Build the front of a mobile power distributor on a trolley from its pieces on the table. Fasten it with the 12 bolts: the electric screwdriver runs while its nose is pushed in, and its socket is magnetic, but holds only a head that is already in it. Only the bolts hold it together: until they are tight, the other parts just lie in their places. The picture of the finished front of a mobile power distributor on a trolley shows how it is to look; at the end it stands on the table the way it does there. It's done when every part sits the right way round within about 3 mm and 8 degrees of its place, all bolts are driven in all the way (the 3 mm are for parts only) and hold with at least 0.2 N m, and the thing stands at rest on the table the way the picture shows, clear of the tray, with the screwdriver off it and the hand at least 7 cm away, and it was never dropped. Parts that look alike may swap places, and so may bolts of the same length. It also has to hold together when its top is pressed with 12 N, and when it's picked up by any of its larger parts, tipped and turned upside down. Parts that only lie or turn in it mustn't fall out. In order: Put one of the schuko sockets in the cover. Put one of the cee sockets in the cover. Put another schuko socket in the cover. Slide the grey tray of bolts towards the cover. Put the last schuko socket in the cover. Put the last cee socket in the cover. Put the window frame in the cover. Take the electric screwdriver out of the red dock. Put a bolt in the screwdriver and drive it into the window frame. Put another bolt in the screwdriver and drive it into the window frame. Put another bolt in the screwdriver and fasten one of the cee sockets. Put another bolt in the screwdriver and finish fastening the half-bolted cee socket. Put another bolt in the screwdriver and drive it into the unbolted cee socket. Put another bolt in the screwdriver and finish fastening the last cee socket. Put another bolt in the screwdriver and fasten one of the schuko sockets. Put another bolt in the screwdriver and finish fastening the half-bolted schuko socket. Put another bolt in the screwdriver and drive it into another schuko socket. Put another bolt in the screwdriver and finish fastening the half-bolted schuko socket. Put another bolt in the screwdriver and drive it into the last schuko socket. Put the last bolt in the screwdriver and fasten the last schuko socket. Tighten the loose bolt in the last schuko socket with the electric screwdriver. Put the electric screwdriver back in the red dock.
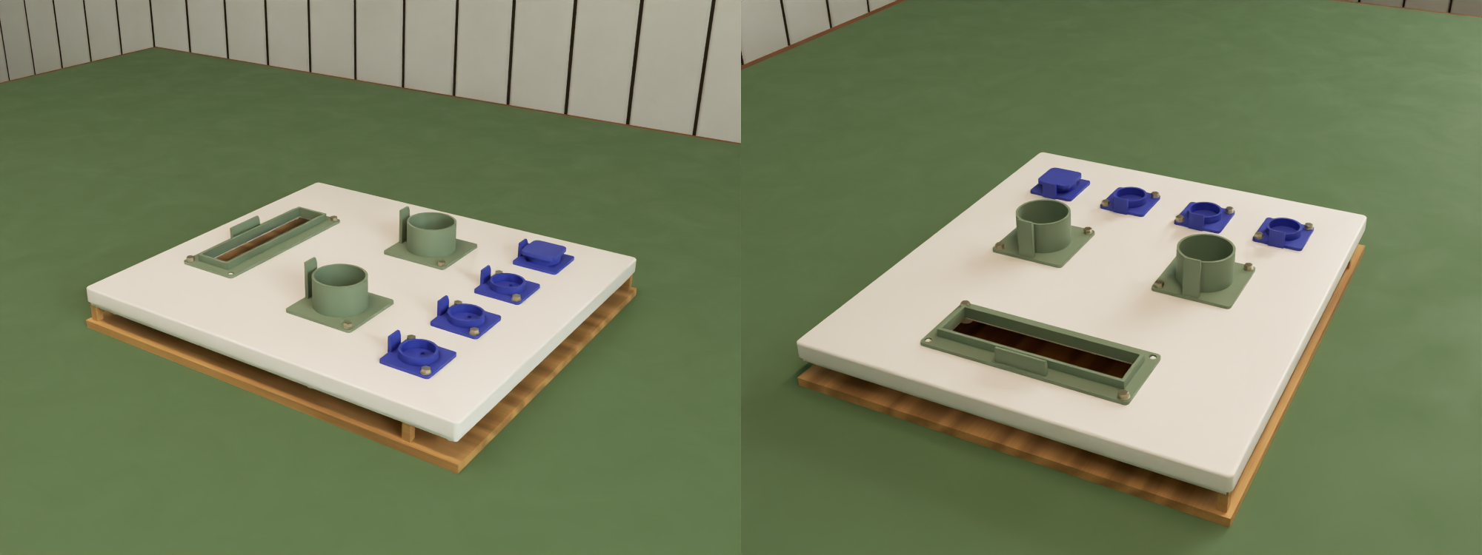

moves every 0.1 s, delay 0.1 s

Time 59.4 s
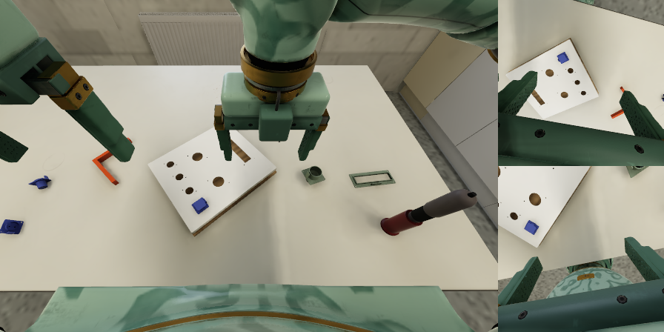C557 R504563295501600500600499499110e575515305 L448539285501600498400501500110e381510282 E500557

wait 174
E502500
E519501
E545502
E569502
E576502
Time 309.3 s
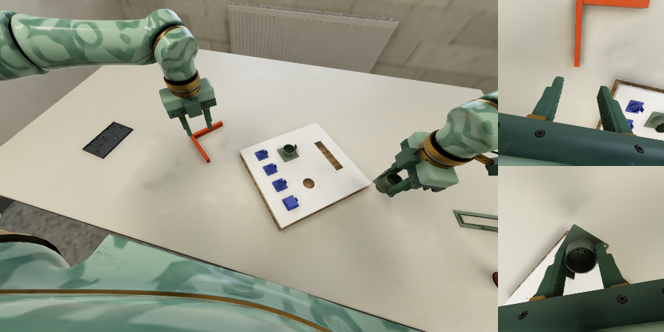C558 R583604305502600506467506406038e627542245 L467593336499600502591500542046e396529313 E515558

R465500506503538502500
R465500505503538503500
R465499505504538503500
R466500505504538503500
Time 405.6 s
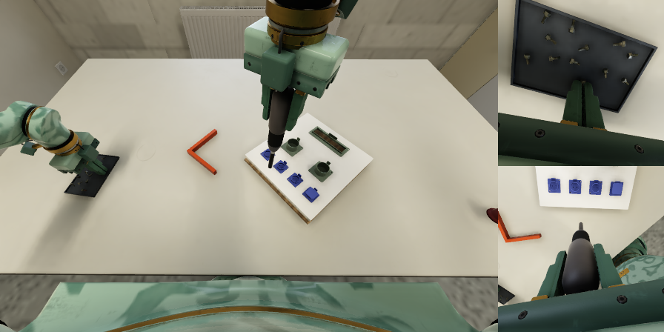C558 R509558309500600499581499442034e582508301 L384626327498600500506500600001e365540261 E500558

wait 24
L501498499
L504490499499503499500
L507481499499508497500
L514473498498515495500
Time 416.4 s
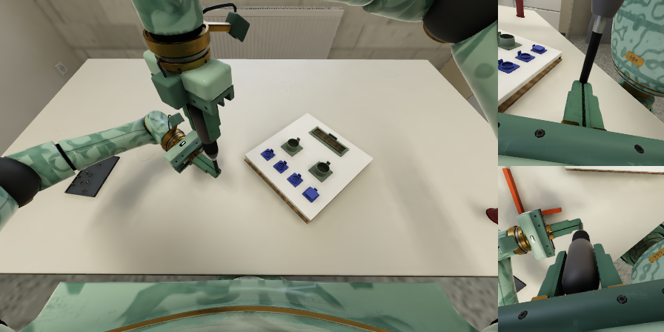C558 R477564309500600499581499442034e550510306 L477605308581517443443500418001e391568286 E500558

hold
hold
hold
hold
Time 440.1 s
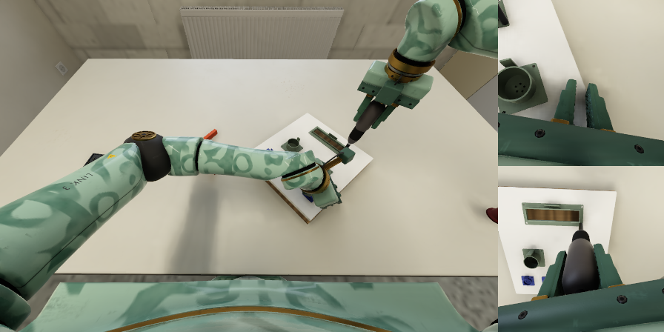C558 R571585336501600499581499442034e618525281 L557620302568572511516500401014e450569301 E500558

R500497500
R500494499
R500493499 L499504500
R499489499 L497501500
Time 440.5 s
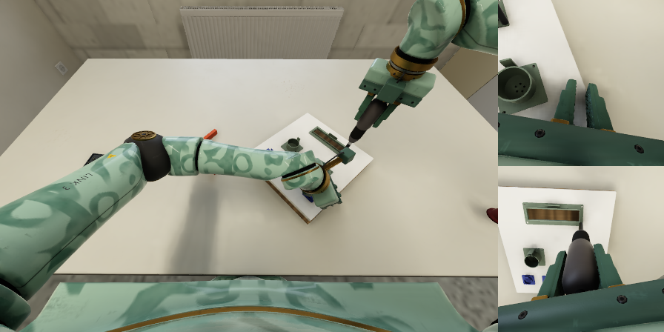C558 R571583335501600499581499442034e618524280 L556619301568572511516500401014e450568301 E500558

R499490500 L494496499
R500492500 L490489499499499501495
R500495500 L484481499497497500500
L477477500495494501500
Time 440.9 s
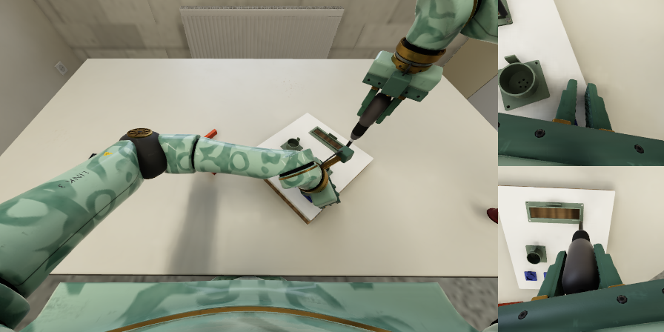C558 R571580335500600499581499442034e618523280 L553616301567573511517499401009e446566302 E500558

L468475503491490502500
L461476505488486502500
L455481507485482503500
L451486507483480504500
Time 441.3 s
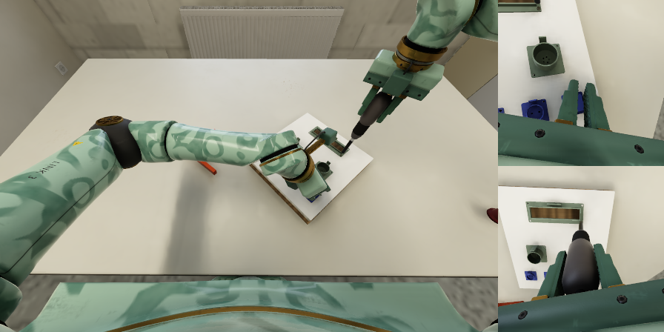C558 R571580336500600499581499442034e618523280 L539606302564576512534486407009e432562305 E500558

L448491508482479504500
L447495508483477504500
L446499509483476504500
L446500509483476504500
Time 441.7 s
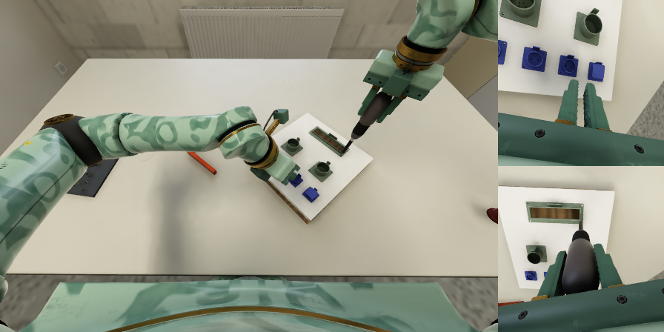C558 R571580336500600499581499442034e618523280 L518601305556582511563467429009e414561302 E500558

L446501509484476504500
L445501508485476505500e461492483
L445501508485475505500
L445501509486474505500
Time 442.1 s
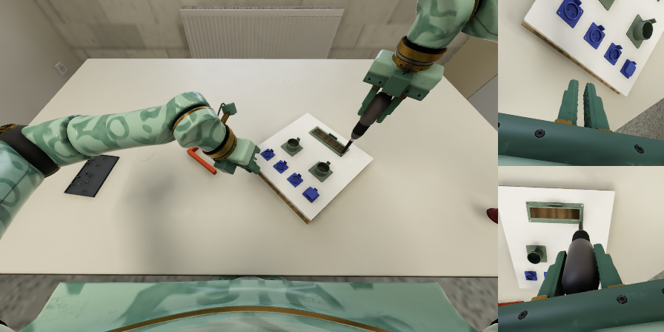C558 R571580336500600499581499442034e618523280 L496601309547588510584459465009e397559294 E500558

L445501509486474505500
L445501509487474505500
L445501509488474505500
L446500509488473505500
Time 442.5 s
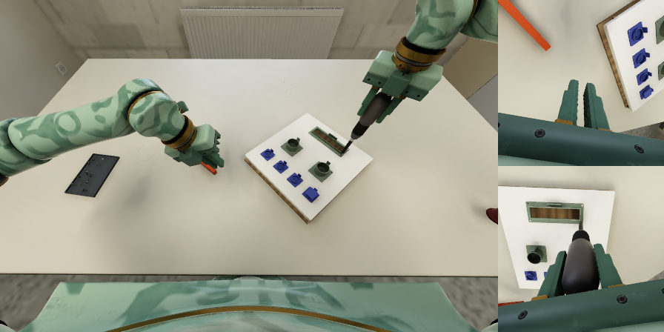C558 R571580336500600499581499442034e618523280 L474601313537592509592462507009e383556284 E500558

L445500509489473505500
L445501509490473505500
L445501508490473505500
L446500508491473506500
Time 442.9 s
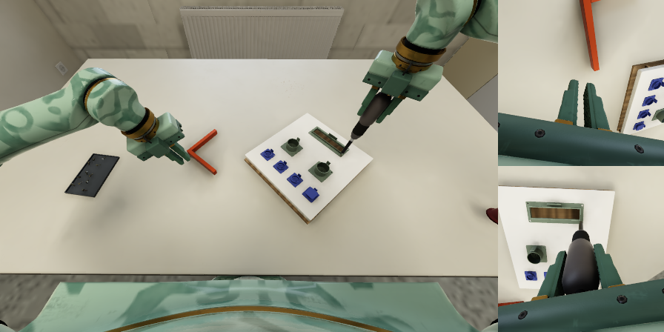C558 R571580336500600499581499442034e618523280 L452600318528596507583472549009e373551274 E500558

L446500508492472506500
L446500508493472506500
L446501508493472506500
L446501508494472506500
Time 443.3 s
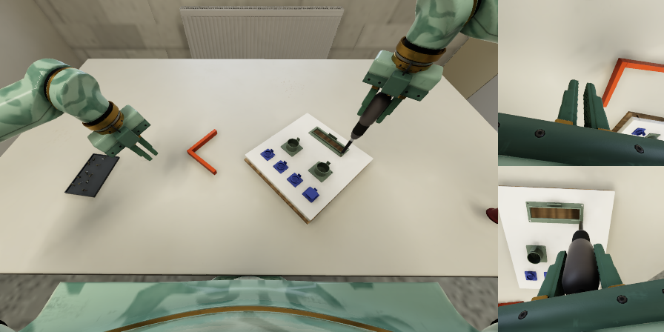C558 R571580336500600499581499442034e618523280 L429601324518598505557486581009e368547266 E500558

L446502508495472506500
L447504508495473506500
L448509508496474506500
L450514508497474506500
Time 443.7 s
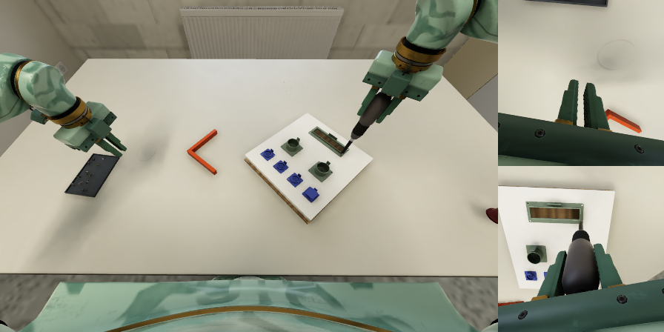C558 R571580336500600499581499442034e618523280 L406602329508600502520496598009e365545262 E500558

L453520507498476506500
L457525506498479505500
L466528505499483504500
L476528504500487504500e503506504
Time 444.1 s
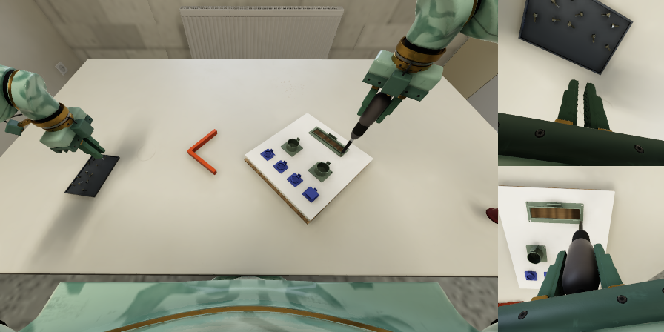C558 R571580336500600499581499442034e618523280 L386612334501600500486501599009e366548262 E500558

L487523503500493503500
L494517501500497501500
L498510500
hold
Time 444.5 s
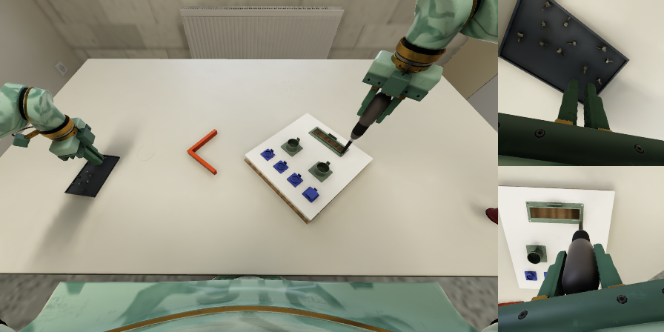C558 R571581336500600499581499442034e618523280 L381622335498600499476501597009e367550263 E500558

hold
hold
hold
hold
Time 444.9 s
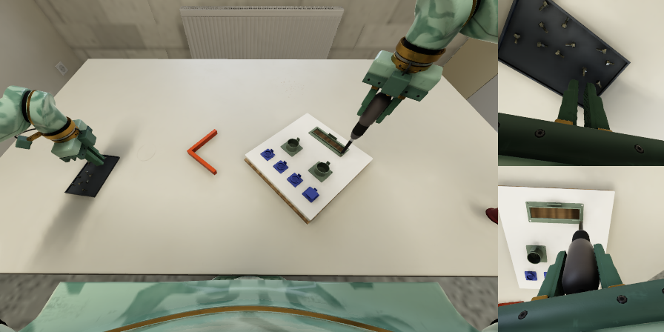C558 R571581336500600499581499442034e618523280 L381622335498600499476500597009e367550263 E500558

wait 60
L499500499
L497503499500499500500
L496505498
L496507498
L496508499
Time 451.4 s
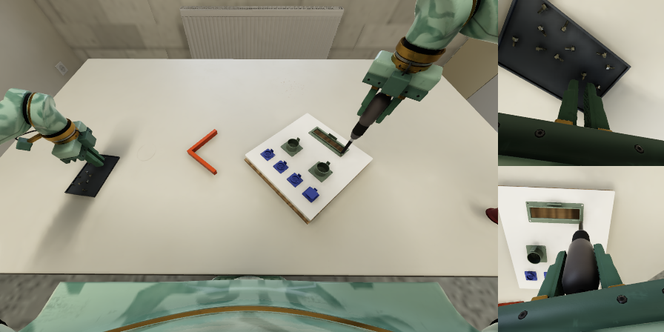C558 R571581336500600499581499442034e618523280 L379624335498600499476500597009e367551263 E500558

L498507499
L500504500
hold
hold
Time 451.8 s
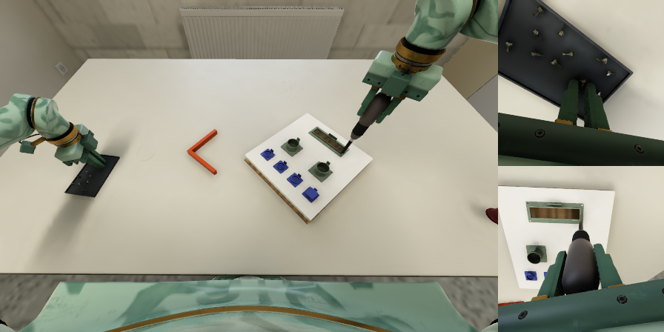C558 R571581336500600499581499442034e618523280 L379626335498600499476500597009e367552263 E500558

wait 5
L500500499500500501503
L500500499500500501503
L500500499500500500495
hold
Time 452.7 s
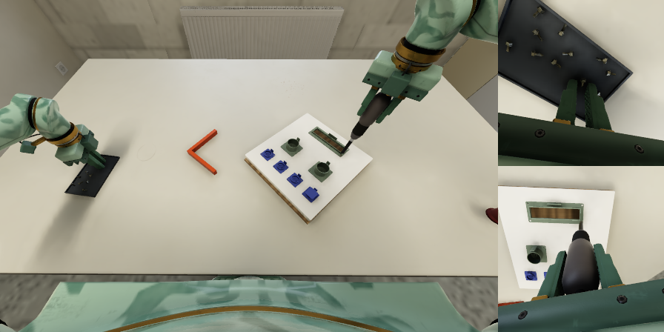C558 R571581336500600499581499442034e618523280 L379626335497600499476500597004e367552263 E500558

hold
L499500499
L498500499
hold
L498500499
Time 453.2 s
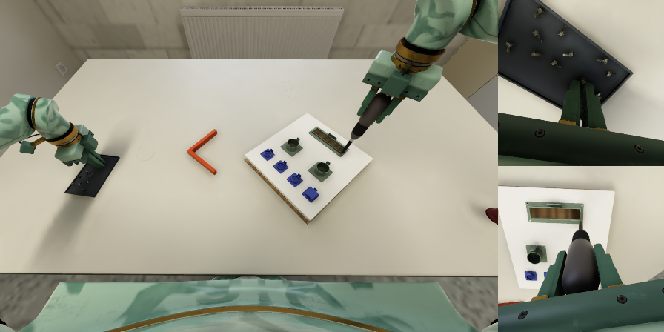C558 R571581336500600499581499442034e618523280 L379626335498600499476500597005e367552263 E500558

L498500499501500500495
hold
L500500499500500500500
hold
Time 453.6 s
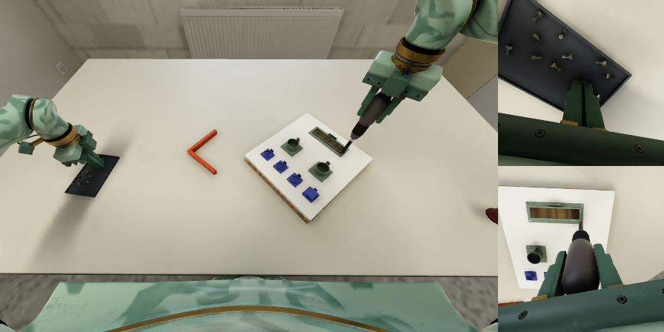C558 R571581336500600499581499442034e618523280 L378626335498600500476500597002e367552263 E500558

hold
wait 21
L500499499
L503492499500503499500
L507483498499507498500
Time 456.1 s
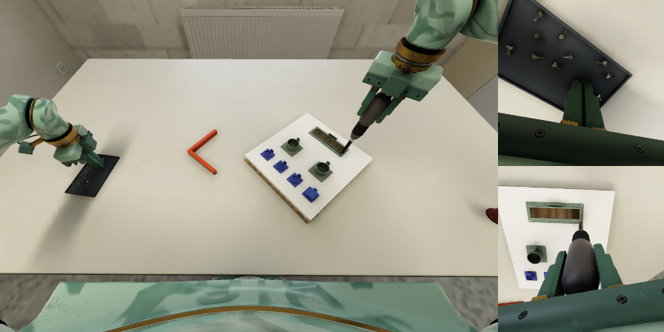C558 R571581336500600499581499442034e618523280 L379625334498600499477500597001e367551262 E500558

L513474497498514495500
L519468495497521493500
L525464494497528490500
L531463493497533488500
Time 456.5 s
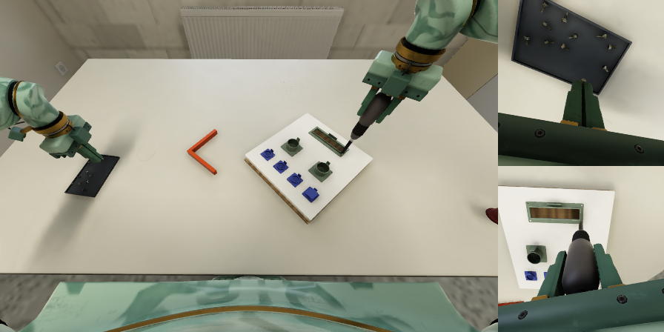C558 R571581336500600499581499442034e618523280 L387612332507600495507504600001e366547262 E500558

L535467492498536486500
R499497499 L537473491499538484500
R496491498 L537481491500539483500
R491484497 L538488490502539482500
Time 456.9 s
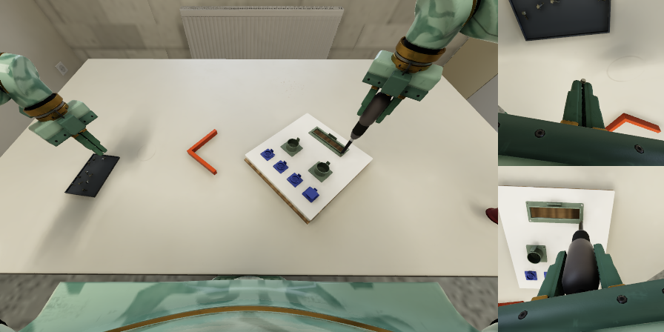C558 R570579336500600499581499442034e618522280 L402600326523596485559498581001e367544265 E500558

R483479495 L538493490504538480500
R475475492 L538495491506538478500
R466476489 L538497491508537477500
R460478487 L537498490509535476500
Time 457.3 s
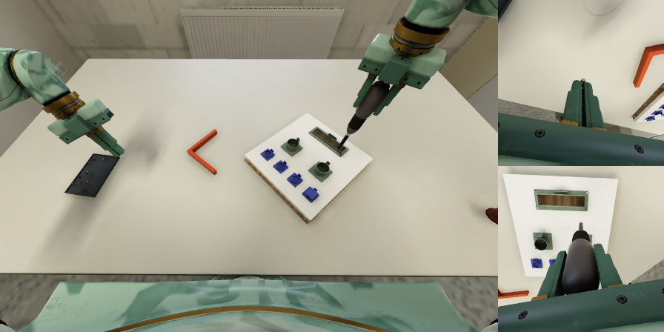C558 R560570333500600499581499442034e614518284 L417597320540588474589469535001e369546269 E500558

R456484485 L536498491510534476500
R453490485 L537497492512533475500
R451495485500500500500 L537497493514531473500
R450497485 L536497494515530472500
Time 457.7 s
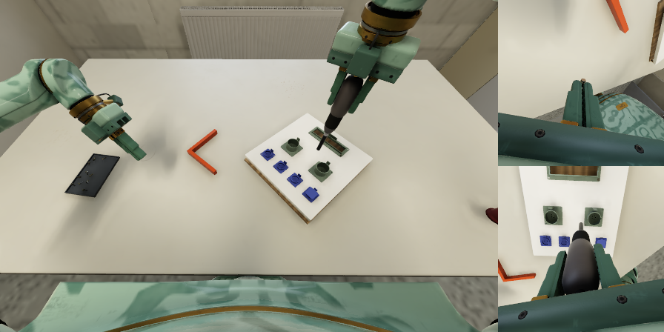C558 R540566327501600499581499442034e603514292 L431596315556575464575436484001e372550273 E500558

R450496485 L536496495516528472500
R451495484 L537497496518527471500
R451493484 L537497496519525470500
R450491484 L537498496520523469500
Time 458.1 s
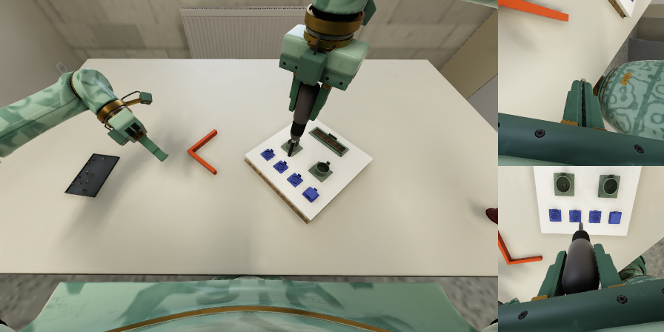C558 R518564320501600499581499442034e588512300 L445596314568558455528423443001e378557278 E500558

R449488485 L537499495521521468500
R450487486 L537501494522520468500
R450487486 L537503492523518467500
R452489485e454496505 L536506490523515467500
